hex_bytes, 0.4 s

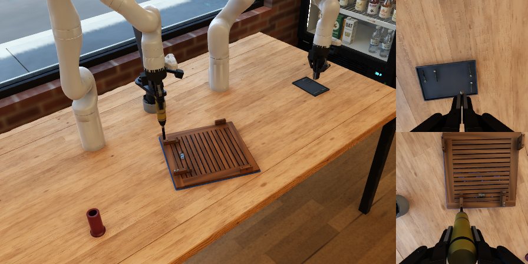R -170 798 1236, 2 100 -1, 23 -2 -97, 33. L 500 925 1618, -4 100 -7, 46 -4 -89, 2. Camera 1770, -2 61 80, 100 4 0

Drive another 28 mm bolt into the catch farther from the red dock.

7FD80082D800800800BAF66288A7947AA6E1B5CFFF
